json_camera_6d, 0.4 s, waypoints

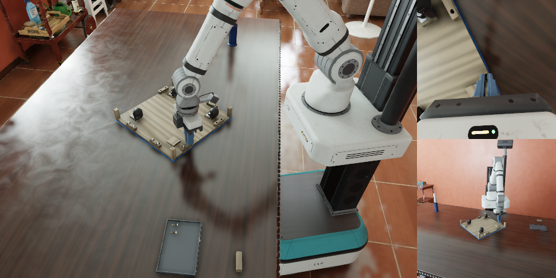R -64 2 1082, 0 73 68, 47 60 -64, 5. Base. Camera 776, 0 -73 -68
{"arm": {"position": [-0.064, 0.002, 1.082], "rotation": [0.883, -0.320, 0.344, 0.470, 0.604, -0.644], "gripper": 0.005}, "base": [0.000, 0.000, 0.000]}

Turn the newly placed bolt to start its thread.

{"arm": {"position": [-0.064, 0.002, 1.083], "rotation": [0.884, -0.318, 0.343, 0.468, 0.605, -0.644], "gripper": 0.020}, "base": [0.001, 0.000, -0.001]}
